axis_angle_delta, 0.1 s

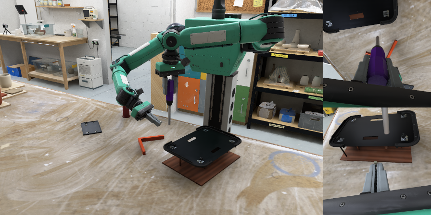R 610 -55 126, 0 89 -45, 100 0 -1, 2. L 639 18 304, -2 -3 -100, 83 -56 0, 29. Base. Camera 1539 510 650, -80 -47 -38, -51 86 1

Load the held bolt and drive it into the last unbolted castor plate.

right position: 0.0 0.0 0.0; gripper: 0.4
left position: -1.9 -3.6 0.7; rotation: -0.10 0.07 0.99 2.2; gripper: 0.0
base: 0.0 0.0 0.0
